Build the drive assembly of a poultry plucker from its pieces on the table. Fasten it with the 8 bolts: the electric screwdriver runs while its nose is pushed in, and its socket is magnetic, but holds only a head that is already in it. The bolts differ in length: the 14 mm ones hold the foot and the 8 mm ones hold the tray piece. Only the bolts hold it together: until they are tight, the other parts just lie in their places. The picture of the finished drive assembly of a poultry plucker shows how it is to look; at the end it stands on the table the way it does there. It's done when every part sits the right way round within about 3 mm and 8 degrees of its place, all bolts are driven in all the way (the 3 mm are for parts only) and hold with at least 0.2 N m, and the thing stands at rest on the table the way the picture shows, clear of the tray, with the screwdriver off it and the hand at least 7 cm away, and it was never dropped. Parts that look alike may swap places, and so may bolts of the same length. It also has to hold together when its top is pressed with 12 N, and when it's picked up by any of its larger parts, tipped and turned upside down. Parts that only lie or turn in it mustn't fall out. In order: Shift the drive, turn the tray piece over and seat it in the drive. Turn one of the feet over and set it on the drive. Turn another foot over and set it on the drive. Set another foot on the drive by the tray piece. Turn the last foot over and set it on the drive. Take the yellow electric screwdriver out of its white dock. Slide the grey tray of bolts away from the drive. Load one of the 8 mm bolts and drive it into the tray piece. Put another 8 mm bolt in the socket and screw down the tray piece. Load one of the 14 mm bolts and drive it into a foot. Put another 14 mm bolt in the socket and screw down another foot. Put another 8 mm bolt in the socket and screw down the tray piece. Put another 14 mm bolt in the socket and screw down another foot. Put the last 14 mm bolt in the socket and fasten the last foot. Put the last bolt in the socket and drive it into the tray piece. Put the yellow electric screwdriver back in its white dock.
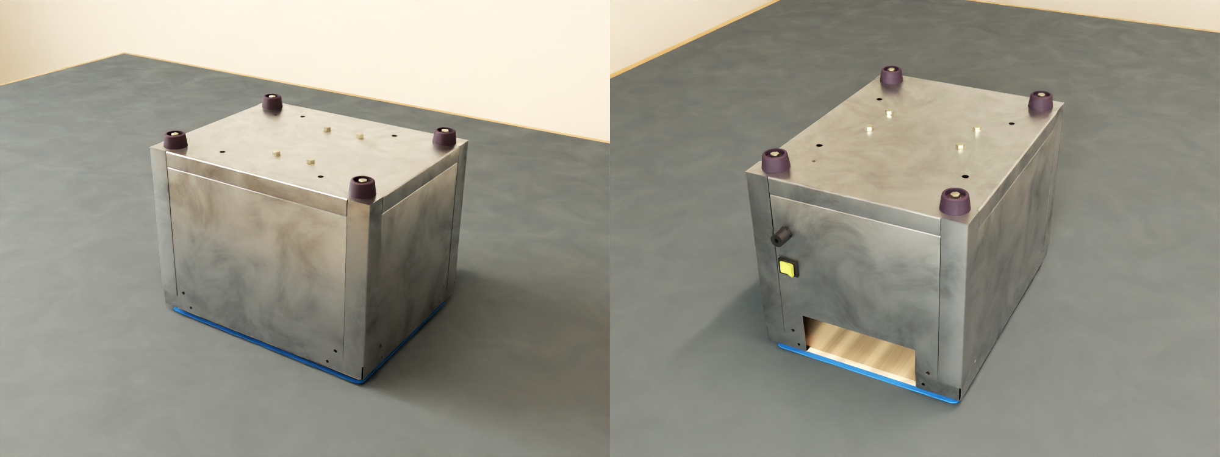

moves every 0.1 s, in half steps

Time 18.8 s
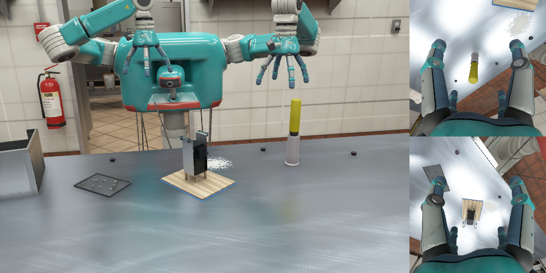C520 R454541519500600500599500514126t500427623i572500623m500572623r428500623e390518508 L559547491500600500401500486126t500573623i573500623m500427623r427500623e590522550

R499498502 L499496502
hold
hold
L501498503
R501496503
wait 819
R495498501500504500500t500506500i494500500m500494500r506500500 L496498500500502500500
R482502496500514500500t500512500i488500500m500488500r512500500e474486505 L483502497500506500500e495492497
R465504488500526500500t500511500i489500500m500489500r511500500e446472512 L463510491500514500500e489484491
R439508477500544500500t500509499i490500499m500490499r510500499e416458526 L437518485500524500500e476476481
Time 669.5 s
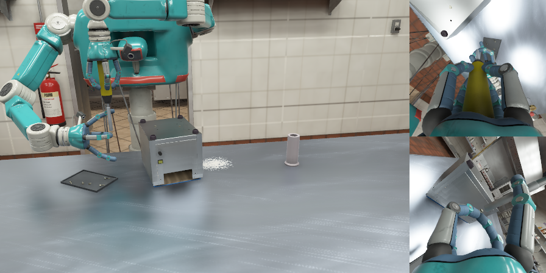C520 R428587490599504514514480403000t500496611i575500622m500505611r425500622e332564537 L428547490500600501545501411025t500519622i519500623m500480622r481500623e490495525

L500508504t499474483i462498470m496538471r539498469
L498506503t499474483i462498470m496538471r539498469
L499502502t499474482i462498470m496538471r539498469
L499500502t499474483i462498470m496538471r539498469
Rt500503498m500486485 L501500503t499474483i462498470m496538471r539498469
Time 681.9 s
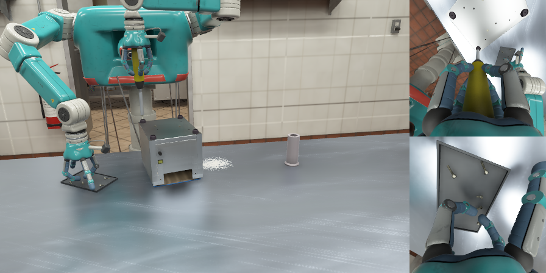C520 R406616473498600498420497439007t500490611i596500609m500510611r404500609e360517505 L449541510500600501545501411025t500519622i519500623m500480622r481500623e518491528

Lt499474483i462499470m495537472r539499469
Lt499474483i462499470m495537472r539499469
Lt499474483i462499470m495537472r539499469
Lt499474483i462499470m495537472r540499468
Lt499474483i462499470m495537472r540499468
Lt499474483i462499470m495537472r539499468
Lt499474483i462499470m495537472r539499469
Lt499474483i462499470m495537472r539499469
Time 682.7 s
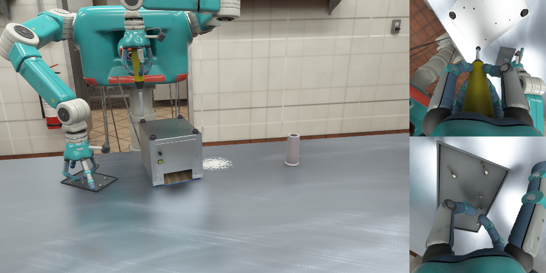C520 R406616473498600498420497439007t500490611i596500609m500510611r404500609e360517505 L449541510500600501545501411025t500519622i519500623m500480622r481500623e518491528

Lt499474483i462499470m495537472r539499468
Lt499474483i462499470m495537472r540499468
Lt499474483i462499470m495537472r539499468
Lt499474483i462499470m495537472r539499469
Lt499474483i462499470m495537472r539499469
Lt499474483i462499470m495537472r539499468
Lt499474483i462499470m495537472r540499468
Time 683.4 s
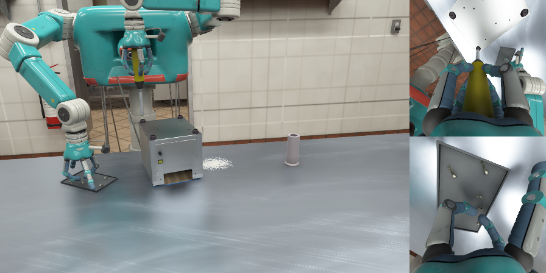C520 R406616473498600498420497439007t500490611i596500609m500510611r404500609e360517505 L449541510500600501545501411025t500519622i519500623m500480622r481500623e518491528

Lt499474483i462499470m495537472r539499468
Lt499474483i462499470m495537472r539499469
Lt499474483i462499470m495537472r539499469
Lt499474483i462499470m495537472r539499468
Lt499474483i462499470m495537472r540499468
Lt499474483i462499470m495537472r540499468
Lt499474483i462499470m495537472r539499469
Lt499474483i462499470m495537472r539499469
Lt499474483i462499470m495537472r539499468
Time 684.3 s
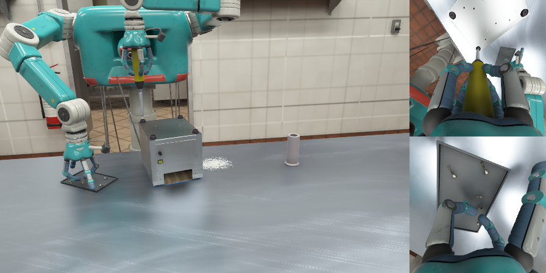C520 R406616473498600498420497439007t500490611i596500609m500510611r404500609e360517505 L449541510500600501545501411025t500519622i519500623m500480622r481500623e518491528

Lt499474483i462499470m495537472r540499468
Lt499474483i462499470m495537472r540499468
Lt499474483i462499470m495537472r539499468
Lt499474483i462499470m495537472r539499469
L500496500t499474483i462499470m495537472r539499468
L500498500t499474483i462499470m495537472r540499468
L500504500t499474483i462499470m495537472r540499468
R499498502 L499506502t499474483i462499470m495537472r539499468
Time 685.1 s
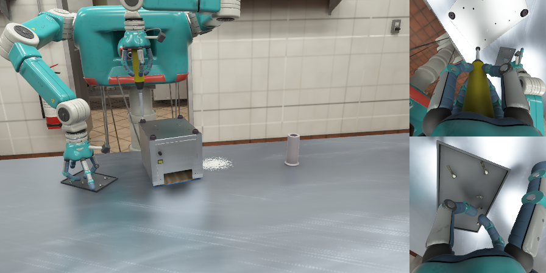C520 R406616473498600498420497439007t500490611i596500609m500510611r404500609e360517505 L449541510500600501545501411025t500519622i519500623m500480622r481500623e518492528

R501504503 L501504503t499474483i462499470m495537472r539499469
R501510503 L502500501t499474483i462499470m495537472r539499468
R500512504 L502498501t499474483i462499470m495537472r539499468
R499510502 Lt499474483i462499470m495537472r540499468
R497508501 Lt499474483i462499470m495537472r539499468
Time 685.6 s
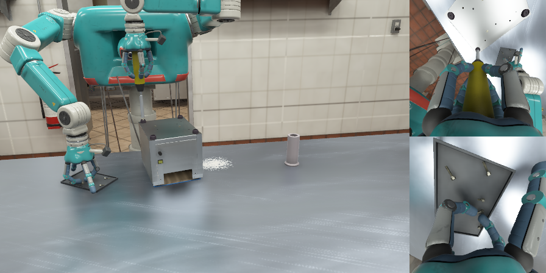C520 R406619473498600498420497439007t500490611i596500609m500510611r404500609e361519505 L449543510500600501545501411025t500519622i519500623m500480622r481500623e519493528

R500504500t500504500m500496500 Lt499474483i462499470m495537472r539499468
R502502501m500495500 Lt499474483i462499470m495537472r539499468
R501502503t500504501 Lt499474483i462499470m495537472r539499468
R499502502t500504501m500496501 Lt499474483i462499470m495537472r539499468
Rt500500499m500498499 Lt499474483i462499470m495537472r539499468
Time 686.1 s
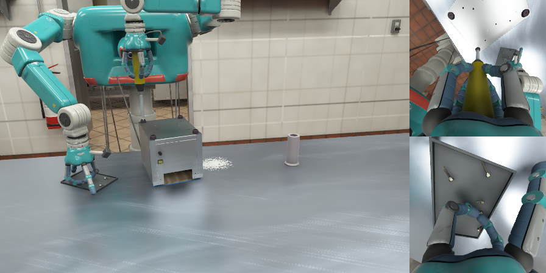C520 R406620473498600498420497440000t500494611i596500609m500507611r404500609e361520505 L449543510500600501545501411025t500519622i519500623m500480622r481500623e519492528

Rt500502498i497500502m500495496r503500502 Lt499474483i462499470m495537472r539499468
R499502502i496500503r504500504 Lt499474483i462499470m495537472r539499468
R498492503t500504498i496500503m500495497r504500504 Lt499474483i462499470m495537472r539499468
R498484503r504500503 Lt499474483i462499470m495537472r539499468
R499476502t500504498i498500502m500494497r503500502 Lt499474483i462499470m495537472r539499468
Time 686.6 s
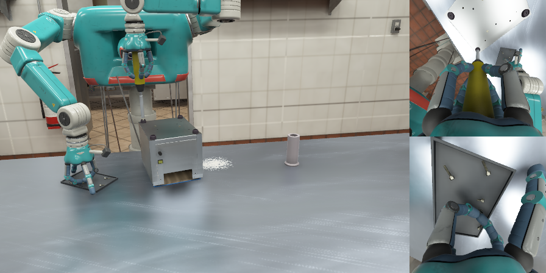C520 R406619473498600498420497439000t500495610i592500611m500506611r408500612e360519505 L449543510500600501545501411025t500519622i519500623m500480622r481500623e519493528

R501474503t500504497i497500502m500493495r502500501 Lt499474483i462499470m495537472r539499468
R499482502t500505496i496500503m500492494r505500503 Lt499474483i462499470m495537472r539499468
Ri495500503m500491494r506500504 Lt499474483i462499470m495537472r539499468
R499496502t500506496i496500503m500490493 Lt499474483i462499470m495537472r539499468
Rt500506495i496500503m500490492r505500503 Lt499474483i462499470m495537472r539499468
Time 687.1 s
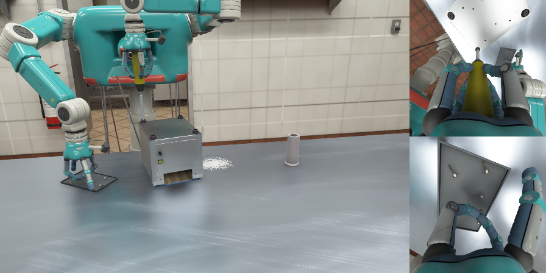C520 R406616473498600498420497439000t500495611i588500615m500505611r414500616e359517505 L449543510500600501545501411025t500519622i519500623m500480622r481500623e519492528

Rt500507494i496500502m500489491r505500503 Lt499474483i462499470m495537472r539499468
Ri495500503m500488490r506500503 Lt499474483i462499470m495537472r539499468
Rt500508494i495500503r505500503 Lt499474483i462499470m495537472r539499468
Rr505500502 Lt499474483i462499470m495537472r539499468
Ri496500502 Lt499474483i462499470m495537472r539499468
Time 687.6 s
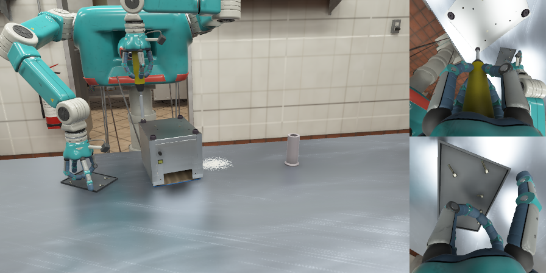C520 R406616473498600498420497439000t500495611i581500619m500505611r423500621e359516505 L449543510500600501545501411025t500519622i519500623m500480622r481500623e519492528

Ri495500502r503500501 Lt499474483i462499470m495537472r539499468
Rt500506495i496500502m500490492r501500501 Lt499474483i462499470m495537472r539499468
Rt500503497i500500501m500494495r498500499 Lt499474483i462499470m495537472r539499468
Rt500502498i505500498m500495497r494500497 Lt499474483i462499470m495537472r539499468
Ri507500497r492500496 Lt499474483i462499470m495537472r539499468
Rt500503498i506500496r492500496 Lt499474483i462499470m495537472r539499468
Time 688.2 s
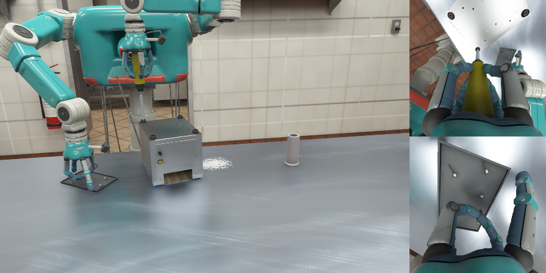C520 R405616473498600498420497439000t500495611i583500619m500505611r418500619e359516505 L449543510500600501545501411025t500519622i519500623m500480622r481500623e519492528

Ri505500497r494500497 Lt499474483i462499470m495537472r539499468
Rr496500498 Lt499474483i462499470m495537472r539499468
Ri503500498 Lt499474483i462499470m495537472r539499468
Rr499500499 Lt499474483i462499470m495537472r539499468
Rr499500499 Lt499474483i462499470m495537472r539499468
Lt499474483i462499470m495537472r539499468
Lt499474483i462499470m495537472r539499468
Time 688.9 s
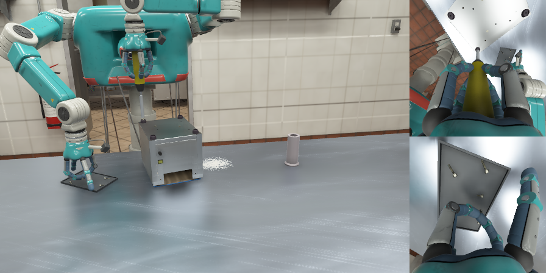C520 R406616473498600498420497439000t500495611i587500616m500504611r413500615e359516505 L449543510500600501545501411025t500519622i519500623m500480622r481500623e519492528

Lt499474483i462499470m495537472r539499468
Lt499474483i462499470m495537472r539499468
Rt500503498 Lt499474483i462499470m495537472r539499468
Lt499474483i462499470m495537472r539499468
Lt499474483i462499470m495537472r539499468
Rm500495497 Lt499474483i462499470m495537472r539499468
Lt499474483i462499470m495537472r539499468
Lt499474483i462499470m495537472r539499468
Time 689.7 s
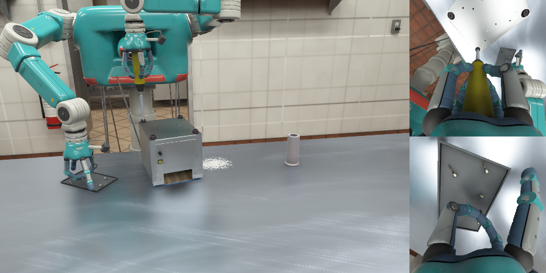C520 R406616473498600498420497439000t500496611i587500615m500504611r412500615e359516505 L449543510500600501545501411025t500519622i519500623m500480622r481500623e519492528

Rt500504497 Lt499474483i462499470m495537472r539499468
Lt499474483i462499470m495537472r539499468
Lt499474483i462499470m495537472r539499468
Rt500504498m500495496 Lt499474483i462499470m495537472r539499468
Lt499474483i462499470m495537472r539499468
Lt499474483i462499470m495537472r539499468
Rm500494496 Lt499474483i462499470m495537472r539499468
Lt499474483i462499470m495537472r539499468
Lt499474483i462499470m495537472r539499468
Lt499474483i462499470m495537472r539499468
Lt499474483i462499470m495537472r539499468
Lt499474483i462499470m495537472r540499468
Lt499474483i462499470m495537472r540499468
Lt499474483i462499470m495537472r539499468
Lt499474483i462499470m495537472r539499468
Lt499474483i462499470m495537472r539499468
Lt499474483i462499470m495537472r539499468
Lt499474483i462499470m495537472r540499468
Lt499474483i462499470m495537472r540499468
Lt499474483i462499470m495537472r539499468
Lt499474483i462499470m495537472r539499468
Lt499474483i462499470m495537472r539499468
Lt499474484i462499470m495537472r540499468
Lt499474484i462499470m495537472r540499468
Lt499474483i462499470m495537472r539499468
Lt499474483i462499470m495537472r539499468
Lt499474483i462499470m495537472r539499468
Lt499474483i462499470m495537472r540499468
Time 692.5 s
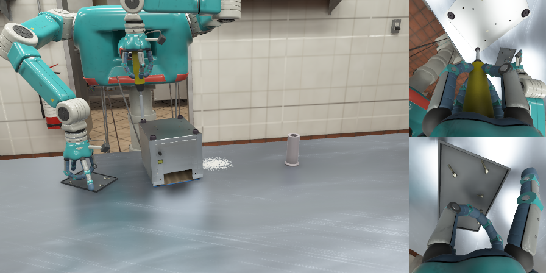C520 R406616473498600498420497439000t500496611i587500615m500504611r412500615e359516505 L449543510500600501545501411025t500519622i519500623m500480622r481500623e519492528

Lt499474483i462499470m495537472r540499468
Lt499474483i462499470m495537472r539499468
Lt499474483i462499470m495537472r539499468
Lt499474483i462499470m495537472r539499468
Lt499474483i462499470m495537472r540499468
Lt499474483i462499470m495537472r540499468
Lt499474483i462499470m495537472r539499468
Lt499474483i462499470m495537472r539499468
Lt499474483i462499470m495537472r539499468
Lt499474483i462499470m495537472r540499468
Lt499474483i462499470m495537472r540499468
Lt499474483i462499470m495537472r539499468
Lt499474483i462499470m495537472r539499468
Lt499474483i462499470m495537472r539499468
Lt499474483i462499470m495537472r540499468
Lt499474483i462499470m495537472r540499468
L499502502t499474483i462499470m495537472r539499468
L499506502t499474483i462499470m495537472r539499468
L501504503t499474483i462499470m495537472r539499468
L500498504t499474483i462499470m495537472r540499468
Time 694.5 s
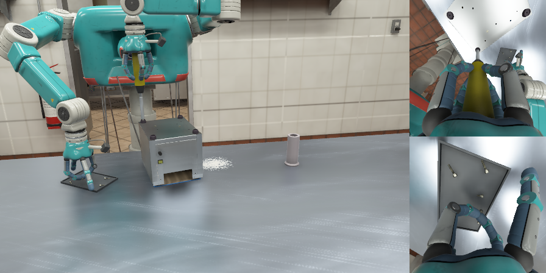C520 R406616473498600498420497439000t500496611i587500615m500504611r412500615e359516505 L449544510500600501545501411025t500519622i519500623m500480622r481500623e519493528

Lt499474483i462499470m495537472r539499468
Lt499474483i462499470m495537472
Lt499474483i462499470m495537472r539499468
Lt499474483i462499470m495537472r539499468
Lt499474483i462499470m495537472r539499468
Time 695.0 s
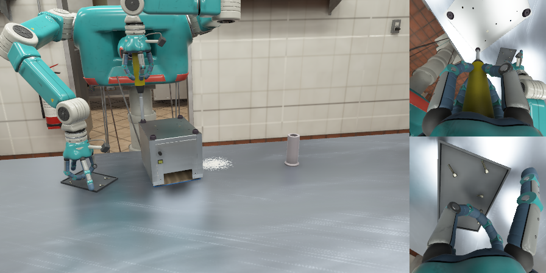C520 R405616473498600498420497439000t500496611i587500615m500504611r412500615e359516505 L449544510500600500545500411025t500519622i519500623m500480622r481500623e519493528

Lt499474483i462499470m495537472r539499468
Lt499474483i462499470m495537472r539499468
Lt499474483i462499470m495537472r539499468
Lt499474483i462499470m495537472r539499468
Lt499474483i462499470m495537472r539499468
Lt499474483i462499470m495537472r539499468
Lt499474483i462499470m495537472r539499468
Lt499474483i462499470m495537472r539499468
Lt499474483i462499470m495537472r539499468
Lt499474483i462499470m495537472r539499468
Lt499474483i462499470m495537472r539499468
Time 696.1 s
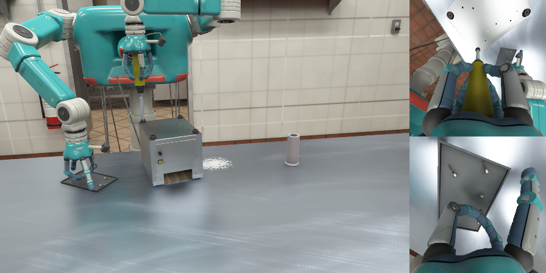C520 R406616473498600498420497439000t500496611i587500615m500504611r412500615e359516505 L449544510500600500545500411025t500519622i519500623m500480622r481500623e519493528

Lt499474483i462499470m495537472r539499468
Lt499474483i462499470m495537472r539499468
Lt499474483i462499470m495537472r539499468
Lt499474483i462499470m495537472r539499468
Lt499474483i462499470m495537472r539499468
Lt499474483i462499470m495537473r539499468
Lt499474483i462499470m495537473r539499468
Lt499474483i462499470m495537473r539499468
Lt499474483i462499470m495537472r539499468
Lt499474483i462499470m495537472r539499468
Lt499474483i462499470m495537473r539499468
Lt499474483i462499470m495537473r539499468
Lt499474483m495537473r539499468
Lt499474483m495537473r539499468
Lt499474483m495537473r539499468
Lt499474483m495537473r539499468
Lt499474483m495537473r539499468
Lt499474483m495537473
Lt499474483m495537473
Lt499474483m495537473
Lt499474483m495537473
Lt499474483m495537473
Lt499474483m495537473
Lt499474483m495537473
Lt499474483m495537473
Lt499474483m495537473
Lt499474483m495537473
Lt499474483m495537473
Lt499474483m495537473
R501496503 Lt499474483m495537473
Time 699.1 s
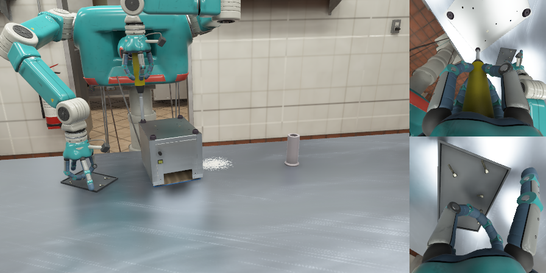C520 R406616473498600498420497440000t500496611i587500615m500504611r412500615e359516505 L449544510500600500545500411025t500519622i519500623m500480622r481500623e519493528

R501488503501498498500 L499502502t499474483m495537473
R503480502500494496500 L500506500t499474483m495537473
R507470504499488486500 L500508500t499474483m495537473
R509464508501478475500 L502510501t499474483m495537473
R510464511502470466500e437488504 Lt499474483m495537473
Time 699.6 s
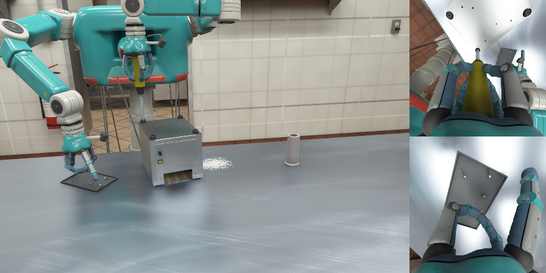C520 R408610474512599499429507430000t500496611i587500615m500504611r412500615e353513505 L449545510500600501545501411025t500519622i519500623m500480622r481500623e519494528

R511466513502466459500 L499506502t499474483m495537473r539499469
R512464515498464457500 Lt499474483m495537473
R512462512495466455500 Lt499474483m495537473
R512464515492466455500 Lt499474483m495537473
R513462513489466456500 Lt499474483m495537473
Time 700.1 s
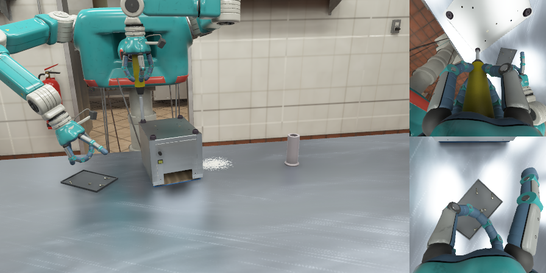C520 R412600478550587505463526411000t500496611i587500615m500504611r412500615e334518510 L449545510500600501545500411025t500519622i519500623m500480622r481500623e518495528

R515464514486468454500 L502506501t499474483m495537473
R515466514484470453500 Lt499474483m495537473
R514468516482472454500 Lt499474483m495537473
R518472516482474454500 Lt499474483m495537473
R522478518479476454500 L502506501t499474483m495537473
